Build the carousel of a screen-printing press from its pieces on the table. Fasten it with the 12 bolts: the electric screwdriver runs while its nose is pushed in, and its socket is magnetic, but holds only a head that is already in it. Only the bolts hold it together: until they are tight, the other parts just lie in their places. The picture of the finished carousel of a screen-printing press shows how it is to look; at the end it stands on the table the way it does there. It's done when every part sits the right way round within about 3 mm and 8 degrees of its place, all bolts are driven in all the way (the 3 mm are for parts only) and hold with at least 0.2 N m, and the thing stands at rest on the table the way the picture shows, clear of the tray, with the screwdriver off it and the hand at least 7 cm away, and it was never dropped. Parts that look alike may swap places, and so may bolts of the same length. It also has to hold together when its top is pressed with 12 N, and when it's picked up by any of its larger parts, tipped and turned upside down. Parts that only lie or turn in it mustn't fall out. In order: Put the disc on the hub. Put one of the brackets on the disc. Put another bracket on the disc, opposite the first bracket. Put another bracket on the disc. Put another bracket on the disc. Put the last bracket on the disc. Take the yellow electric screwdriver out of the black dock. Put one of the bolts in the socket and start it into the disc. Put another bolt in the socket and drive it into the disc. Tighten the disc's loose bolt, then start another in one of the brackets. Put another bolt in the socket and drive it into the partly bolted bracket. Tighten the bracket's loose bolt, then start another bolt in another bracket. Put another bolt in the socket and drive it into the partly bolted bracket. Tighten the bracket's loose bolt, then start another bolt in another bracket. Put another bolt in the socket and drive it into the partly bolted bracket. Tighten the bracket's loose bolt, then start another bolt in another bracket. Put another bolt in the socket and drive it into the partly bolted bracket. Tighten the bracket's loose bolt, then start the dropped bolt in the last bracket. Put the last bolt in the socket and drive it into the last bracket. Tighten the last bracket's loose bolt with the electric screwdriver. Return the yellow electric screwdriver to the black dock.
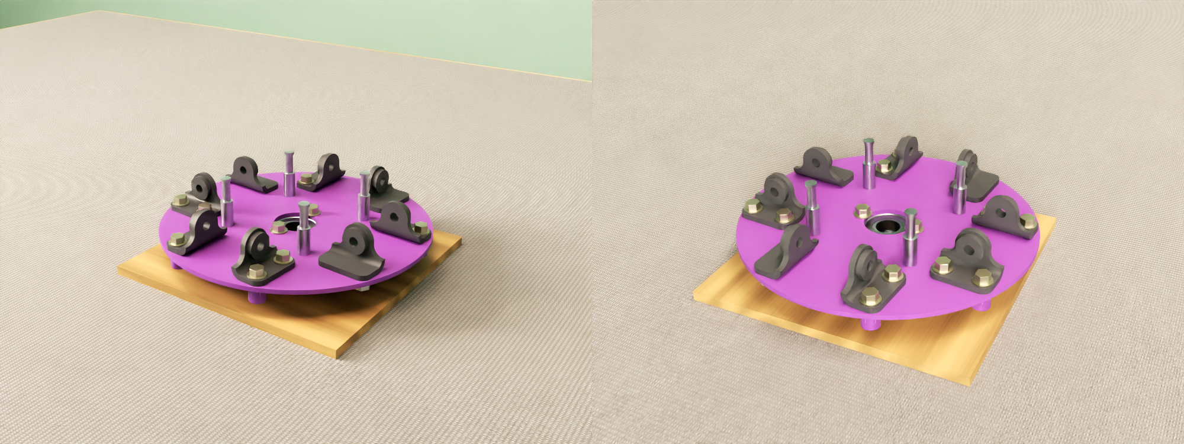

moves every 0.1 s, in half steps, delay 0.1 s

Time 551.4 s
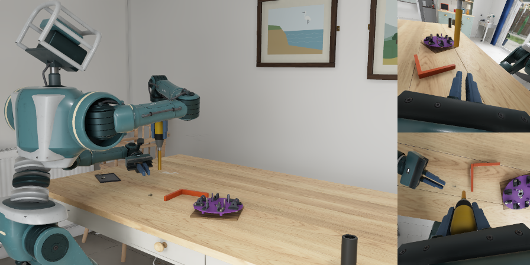C508 R468575716499600501594501467036e495535648 L446614738539533414408514463010e364595738

R588510446 L436518574551518483500
R589510447 L433518579551522483500
R586506451 L432518582549526484500
R588504452 L429518587550528486500
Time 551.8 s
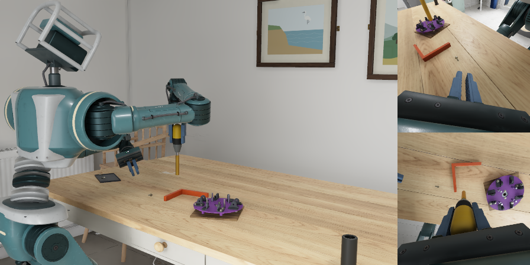C508 R486577705499600501595501467036e503538633 L432617754533558426407536487010e356589746

R591504453 L429518587551530488500
R593506453 L433518586549532488500
R595506448 L436520589547534491500
R586514451 L436520589546536493500
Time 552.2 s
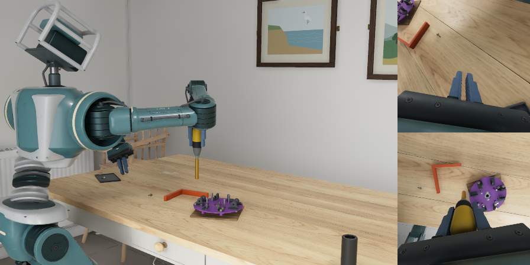C508 R508579693499600501594501467036e506539621 L415622775522581446413542527010e350582751

R575524458 L434518590546538495500
R549536474 L432518588545540498500
R520542490 L434518588544542500500
R502538499 L435518585541542505500
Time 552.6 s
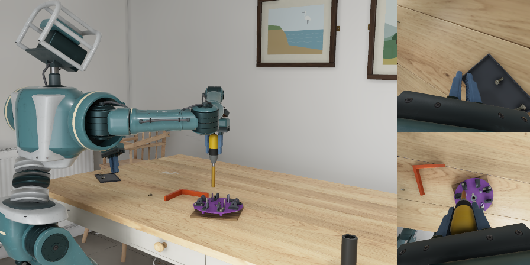C508 R517586689499600501595501467036e507543614 L403626791513594467425531559010e345577754

R498528501e501504496 L435516585540542507500
R498514501 L438510580538540508500e476476509
R498502501 L444504572533536507500
R498498501 L457502554524528505500
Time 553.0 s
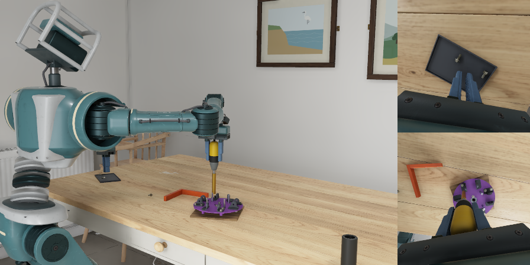C508 R517590689499600501595501467036e507543614 L388628810501600493447506585010e340572756

L474504532516518506500
R500498500 L487500518509510504500
hold
hold
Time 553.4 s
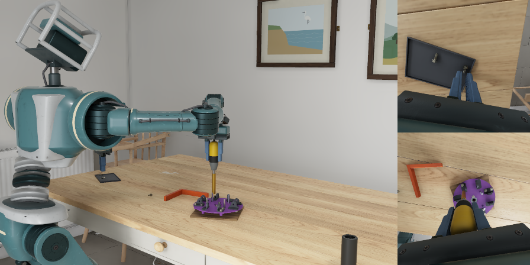C508 R517590689499600501595501467036e507543614 L386629813499600499453500588010e339571756

hold
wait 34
L500508500
R500500500 L500518500
R501502502 L500522500
